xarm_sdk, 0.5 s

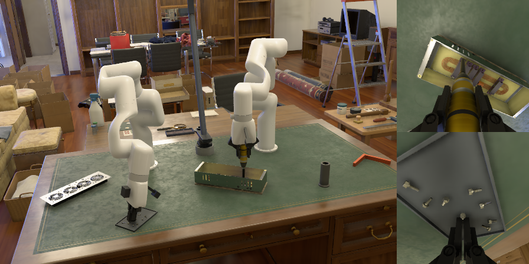R 549 -434 31, 11 -27 -96, 93 36 1, 2. L 440 64 178, 0 0 -100, -12 -99 0, 33. Camera 1867 -446 856, -91 20 -36, 24 97 -5
right.set_servo_cartesian([548.8, -434.5, 30.9, 179.7, 16.8, 111.3])
right.set_gripper_position(18)
left.set_servo_cartesian([440.1, 64.1, 178.0, -179.8, 0.0, -6.9])
left.set_gripper_position(312)

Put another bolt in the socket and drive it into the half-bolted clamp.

right.set_servo_cartesian([548.2, -434.4, 27.9, 179.8, 16.9, 111.3])
right.set_gripper_position(0)
left.set_servo_cartesian([438.7, 64.0, 171.6, -179.7, 0.2, -6.9])
left.set_gripper_position(0)
